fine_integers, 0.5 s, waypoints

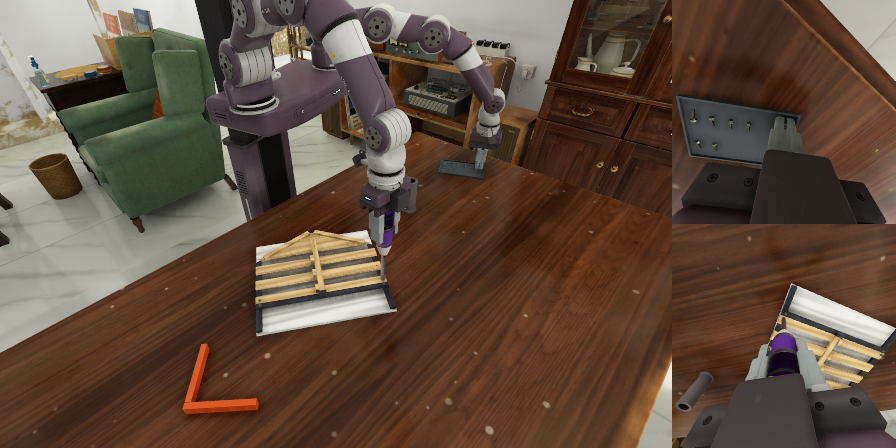R 509 -319 934, 1 0 -100, -28 -96 0, 35. L 559 334 775, 0 2 -100, 98 19 0, 2. Base. Camera 753 -846 1423, -44 64 -63, 84 53 -5
50933,-31942,93373,31090,-4384,201,3460,55925,33428,77524,-19850,-24164,-176,177,0,0,0

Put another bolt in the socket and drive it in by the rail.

50904,-31832,93082,31117,-4387,269,0,55916,33349,79958,-19835,-24124,-153,0,0,1,0
